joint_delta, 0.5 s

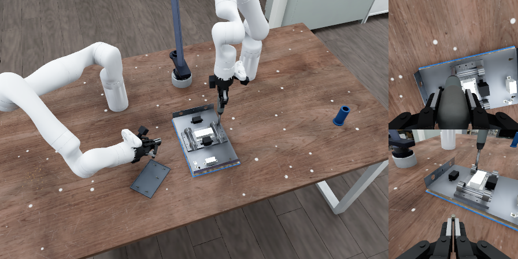R joints -48 72 -55 98 3 65 119, 394 -231 89, -41 77 -49, 88 47 0, 2. L joints 86 28 60 110 -27 59 -91, 341 62 183, 1 1 -100, 97 -24 1, 34. Camera 1131 -337 1096, -58 21 -78, 32 95 1

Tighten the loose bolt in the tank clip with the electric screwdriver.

R500500500500500500500498 L497505495508494488505466
